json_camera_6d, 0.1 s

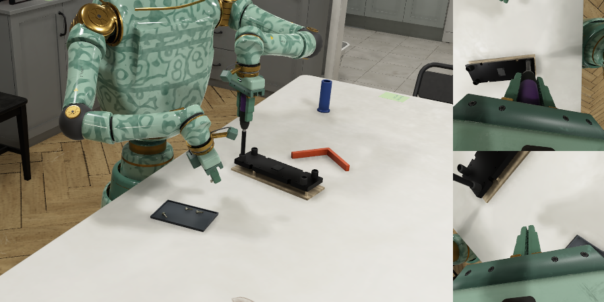R -29 70 1725, 26 67 69, 39 58 -72, 3. L 52 -103 1821, -5 90 42, -53 -38 76, 31. Base. Camera 851, 5 -91 -42
{"right": {"position": [-0.029, 0.070, 1.725], "rotation": [0.883, -0.456, 0.107, 0.387, 0.582, -0.715], "gripper": 0.003}, "left": {"position": [0.052, -0.103, 1.821], "rotation": [-0.848, 0.189, -0.496, -0.528, -0.382, 0.758], "gripper": 0.031}, "base": [0.000, 0.000, 0.000]}

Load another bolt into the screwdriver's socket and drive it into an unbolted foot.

{"right": {"position": [-0.017, 0.062, 1.738], "rotation": [0.940, -0.298, -0.166, 0.110, 0.724, -0.681], "gripper": 0.000}, "left": {"position": [0.052, -0.099, 1.823], "rotation": [-0.847, 0.187, -0.497, -0.529, -0.382, 0.758], "gripper": 0.000}, "base": [0.000, 0.000, 0.000]}
